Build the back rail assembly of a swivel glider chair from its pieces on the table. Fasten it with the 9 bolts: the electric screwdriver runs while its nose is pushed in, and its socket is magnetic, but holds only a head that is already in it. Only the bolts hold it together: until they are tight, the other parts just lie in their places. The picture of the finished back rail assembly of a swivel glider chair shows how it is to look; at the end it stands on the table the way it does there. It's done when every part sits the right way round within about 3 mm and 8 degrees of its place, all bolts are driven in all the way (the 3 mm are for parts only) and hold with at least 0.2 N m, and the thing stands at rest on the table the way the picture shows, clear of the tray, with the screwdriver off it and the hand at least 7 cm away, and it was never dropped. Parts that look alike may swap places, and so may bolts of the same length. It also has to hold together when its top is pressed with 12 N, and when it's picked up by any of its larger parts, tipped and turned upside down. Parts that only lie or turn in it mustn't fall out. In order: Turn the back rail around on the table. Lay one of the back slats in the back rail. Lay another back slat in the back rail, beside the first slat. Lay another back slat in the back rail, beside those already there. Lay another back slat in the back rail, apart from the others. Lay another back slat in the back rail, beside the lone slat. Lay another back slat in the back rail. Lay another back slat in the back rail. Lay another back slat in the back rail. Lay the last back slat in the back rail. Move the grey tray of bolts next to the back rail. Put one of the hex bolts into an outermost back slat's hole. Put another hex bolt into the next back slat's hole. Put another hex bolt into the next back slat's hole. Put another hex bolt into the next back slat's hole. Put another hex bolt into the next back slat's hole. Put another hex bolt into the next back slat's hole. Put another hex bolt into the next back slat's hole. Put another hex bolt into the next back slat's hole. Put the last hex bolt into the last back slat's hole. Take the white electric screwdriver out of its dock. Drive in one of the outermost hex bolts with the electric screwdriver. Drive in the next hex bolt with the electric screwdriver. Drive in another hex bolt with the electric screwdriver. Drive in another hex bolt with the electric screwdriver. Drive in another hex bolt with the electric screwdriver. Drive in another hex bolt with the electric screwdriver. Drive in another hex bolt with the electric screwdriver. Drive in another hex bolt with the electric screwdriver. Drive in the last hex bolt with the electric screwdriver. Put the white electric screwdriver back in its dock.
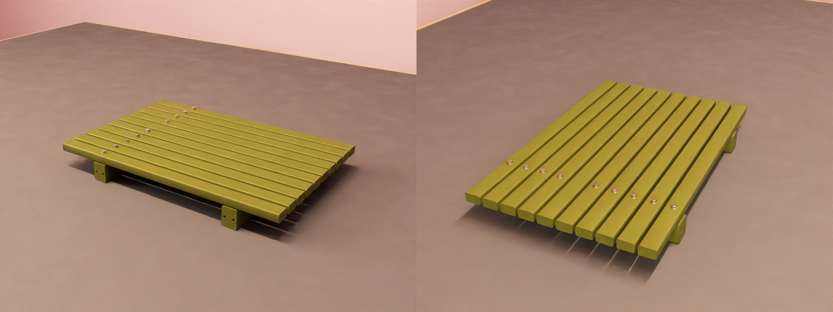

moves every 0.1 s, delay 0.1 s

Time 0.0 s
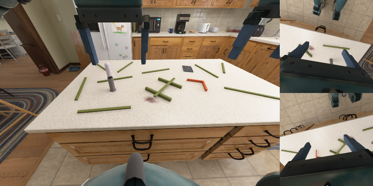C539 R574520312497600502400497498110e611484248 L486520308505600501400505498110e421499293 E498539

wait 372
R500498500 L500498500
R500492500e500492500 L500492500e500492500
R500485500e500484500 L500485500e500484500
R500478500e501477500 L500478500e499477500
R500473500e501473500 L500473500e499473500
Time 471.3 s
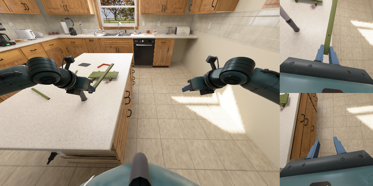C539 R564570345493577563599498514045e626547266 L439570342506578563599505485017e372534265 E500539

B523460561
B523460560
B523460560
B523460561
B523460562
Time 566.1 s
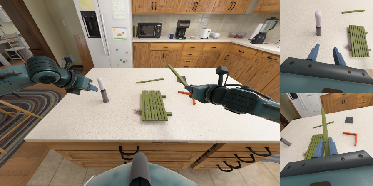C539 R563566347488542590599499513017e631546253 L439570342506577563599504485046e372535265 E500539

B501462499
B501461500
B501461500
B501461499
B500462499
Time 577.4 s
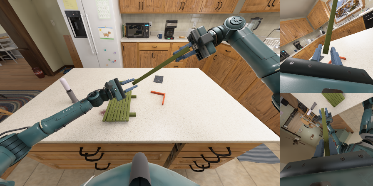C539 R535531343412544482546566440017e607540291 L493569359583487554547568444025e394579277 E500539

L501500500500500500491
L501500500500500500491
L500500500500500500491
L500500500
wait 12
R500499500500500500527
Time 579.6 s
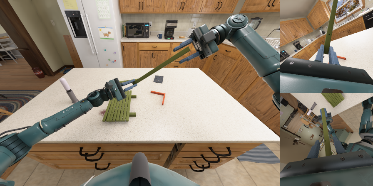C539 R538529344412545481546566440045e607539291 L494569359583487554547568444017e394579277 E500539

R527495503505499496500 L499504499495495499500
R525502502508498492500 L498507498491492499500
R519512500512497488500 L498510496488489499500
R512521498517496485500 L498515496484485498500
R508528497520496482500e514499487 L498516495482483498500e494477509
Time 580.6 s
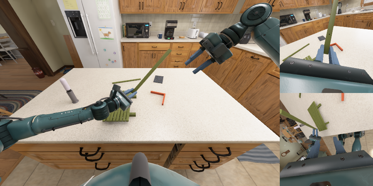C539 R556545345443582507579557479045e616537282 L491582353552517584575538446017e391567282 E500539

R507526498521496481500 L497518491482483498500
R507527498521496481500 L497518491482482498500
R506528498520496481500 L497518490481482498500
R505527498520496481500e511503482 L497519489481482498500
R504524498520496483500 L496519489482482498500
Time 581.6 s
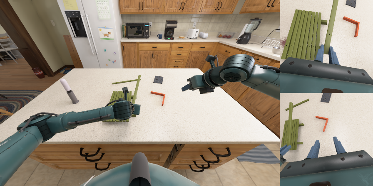C539 R563570345492579561599500513045e626543266 L489603341501573568599507491017e412575293 E500539

L499521493490490499500
L500523496494494499500
L500524498497497500500
L500523499
L499519500
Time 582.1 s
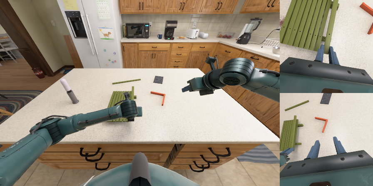C539 R563571345493577563599498514045e627544265 L488615337492584553600505506017e417579292 E500539

L499513499
L499507500
L500503500
hold
hold
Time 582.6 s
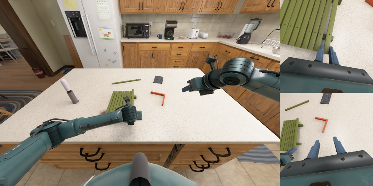C539 R563571345493577563599498514045e627544265 L488621337492584553600506506017e417582291 E500539

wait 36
L500501500
L500503500
L500505501500499499500
L500505501
L501505501
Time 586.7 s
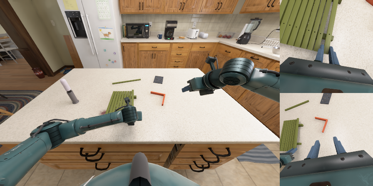C539 R563571345493577563599498514045e627544265 L488622337492584553600505507017e417582290 E500539

L500505500
L500505500
L500504501
L500504501
L500503500
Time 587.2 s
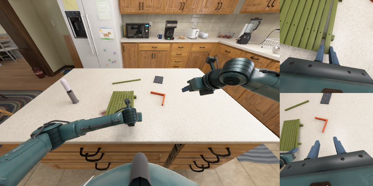C539 R563571345493577563599498514045e627544265 L488625337492584553600505507017e417583290 E500539

L500503500
L500504500
L500504499
hold
L500500500500500500500
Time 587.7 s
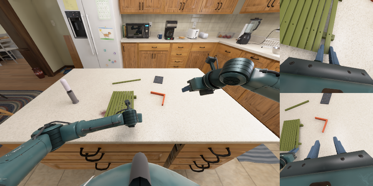C539 R563571345493577563599498514045e627544265 L488627338492584554600504507017e417584289 E500539

L500500500499500500500
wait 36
L500501500499500500500
hold
L501500500499500500515
L501499500499500500504
hold
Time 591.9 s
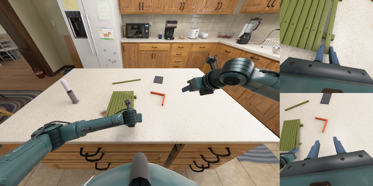C539 R563571345493577563599498514045e627544265 L489627338492584554600505507022e417583290 E500539

L500499499
L500497500
L499494500
L500491500
L500488500
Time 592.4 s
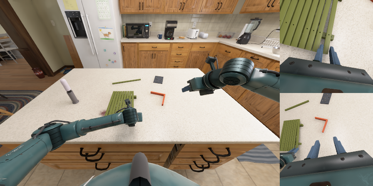C539 R563571345493577563599498514045e627544265 L489625337492584553600505507021e417583290 E500539

L502488500500502500500
L504492499499504500500
L508497498499505500500
L511499499
L514500499
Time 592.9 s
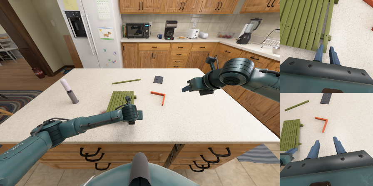C539 R563571345493577563599498514045e627544265 L490620337495585553600505502021e417581291 E500539

L517501500
L514504500
L509507500
L503510500
L500510500
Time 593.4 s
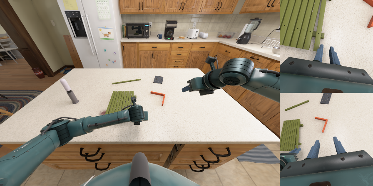C539 R563571345493577563599498514045e627544265 L497622337495585553600505502021e423582293 E500539

L497508500
L494504499
L492501499
L492500500
L493500501
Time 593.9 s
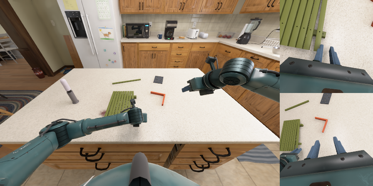C539 R563571345493577563599498514045e627544265 L495625337495585553600505502021e422583292 E500539

L495500500
hold
hold
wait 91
L500499500
L501496501
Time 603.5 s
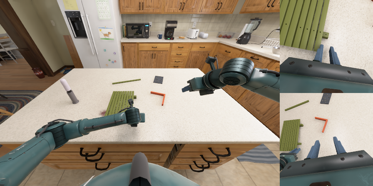C539 R563571345493577563599498514045e627544265 L493625337495585553600505502021e420583291 E500539

L502489501
L501481500
L496473500501500500505
L489467502501501500500
L480465503501502500505
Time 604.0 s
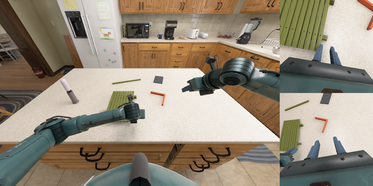C539 R563571345493577563599498514045e627544265 L492616337495584554600505501026e419580293 E500539

L472466503502503500500
L465469503502503500505
L461470503502503500500
L460470503503503500506
L460469503503504500500
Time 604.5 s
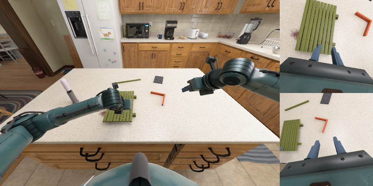C539 R563571345493577563599498514045e627544265 L473597339499582557600504496040e400569289 E500539

L460469504502504500505
L461470505502503500500
L462470505503503500500
L460469505503504500500
L461470504503504500500
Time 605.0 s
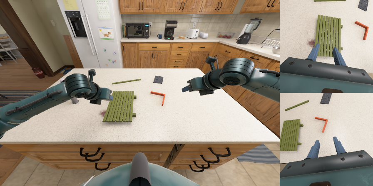C539 R563571345493577563599498514045e627544265 L454582341503579561599505490045e385560280 E500539

L466474504502503500500
L473480503501502500500
L482488502501501500500
L490494501
L496498501
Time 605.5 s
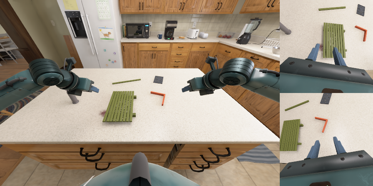C539 R563571345493577563599498514045e627544265 L439571342506577563599505485045e375552268 E500539

hold
hold
L500500500
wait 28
B500502500
B500503500
B499504499
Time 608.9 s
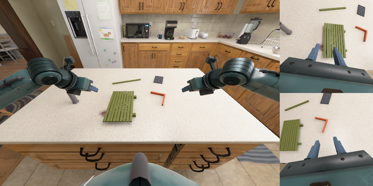C539 R563571345493577563599498514045e626544265 L438571342505577563599505486045e375551268 E500539

B499505499
B499507499
B499508500
B499509499
B499510499
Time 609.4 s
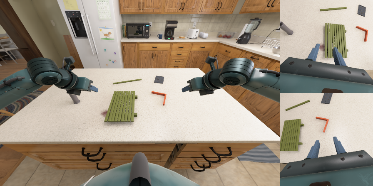C539 R563571345493577563599498514045e627544265 L439571342505577563599505486045e375551268 E500539

B499512499
B499513499
B499514499
B498515498
B498516498
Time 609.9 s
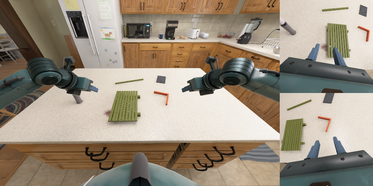C539 R563571345493577563599498514045e627544265 L439571342505577563599505486045e375551268 E500539

B498517498
B498518499
B498520498
B498521498
B498522498
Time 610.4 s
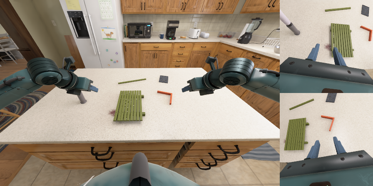C539 R563571345493577563599498514045e626544265 L438571342505577563599505486045e375551268 E500539

B498523498
B498524497
B497524497
B497525498
B497527498
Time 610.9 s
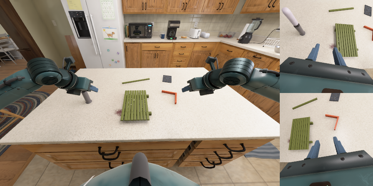C539 R563571345493577563599498514045e627544265 L439571342505577563599505486045e375551267 E500539

B497528497
B497529497
B497529497
B497530497
B497531497
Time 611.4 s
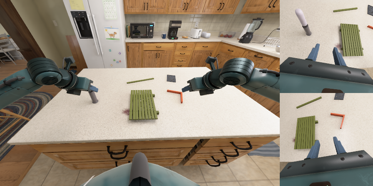C539 R563571345493577563599498514045e627544265 L438571342505577563599505486045e375551268 E500539

B497532497
B497533497
B496534497
B496534496
B496535496
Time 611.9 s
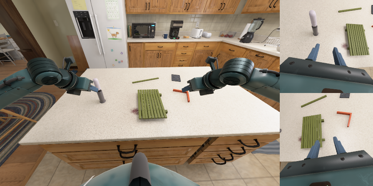C539 R563571345493577563599498514045e625544265 L438571342505577563599505486045e373551268 E500539

B497536496
B497537497
B496537497
B496537496
B496538496
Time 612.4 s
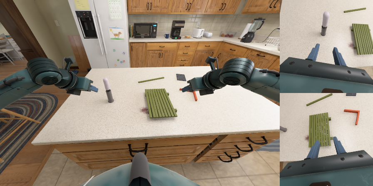C539 R564571345493577563599498514045e627544265 L439571342505577563599505486045e375551267 E500539

B496539496
B496539496
B496540496
B496540496
B496540496
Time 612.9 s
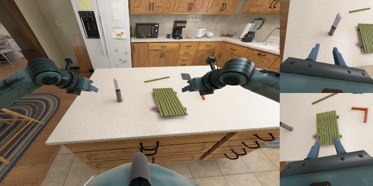C539 R563571345493577563599498514045e626544265 L438571342505577563599505486045e375551268 E500539

B496541496
B496541496
B495541496
B495542496
B496542496
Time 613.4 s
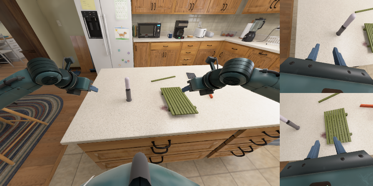C539 R563571345493577563599498514045e624544265 L439571342505577563599505486045e373551267 E500539

B496542496
B496542496
B496542496
B496542496
B495542496
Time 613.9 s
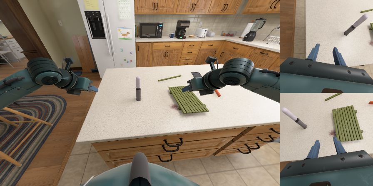C539 R563570345493577563599498514045e627544266 L439571342505577563599505486045e375551268 E500539

B495542496
B496542496
B496542496
B496542496
B496542496
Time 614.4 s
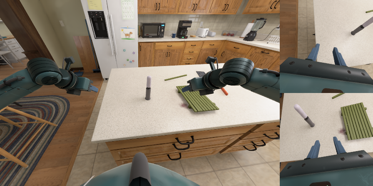C539 R563571345493577563599498514045e627544265 L439571342505577563599505486045e375551267 E500539

B496542495
B496541495
B495541496
B495541496
B496541496
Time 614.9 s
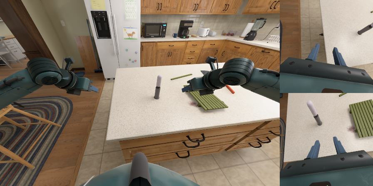C539 R563571345493577563599498514045e626544265 L438571342505577563599505486045e375551268 E500539

B496540496
B496539496
B496539496
B496539496
B496539497
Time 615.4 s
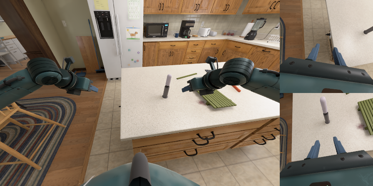C539 R563571345493577563599498514045e626544265 L438571342505577563599505486045e375551268 E500539

B496538497
B496537496
B496536496
B497536496
B497535497
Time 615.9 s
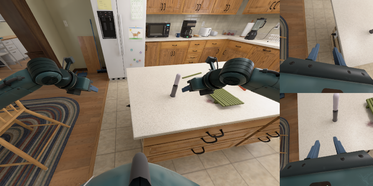C539 R563571345493577563599498514045e627544265 L438571342505577563599505486045e375551268 E500539

B496535497
B496534497
B497533496
B497532497
B497532497
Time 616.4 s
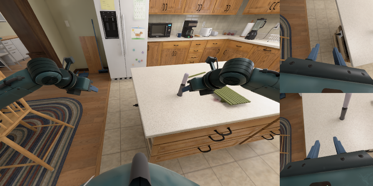C539 R564570345493577563599498514045e627544266 L439571342505577563599505486045e375551268 E500539

B497531497
B497529497
B497529497
B497528497
B497527497
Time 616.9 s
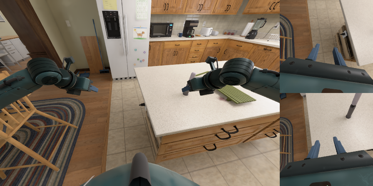C539 R563571345493577563599498514045e626544265 L438571342505577563599505486045e375551268 E500539

B497526498
B497525498
B497524498
B498523497
B498522497
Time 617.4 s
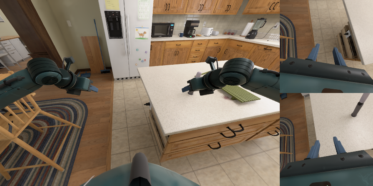C539 R563571345493577563599498514045e627544265 L439571342505577563599505486045e375551268 E500539

B498521498
B498520499
B498519498
B498518498
B498517498
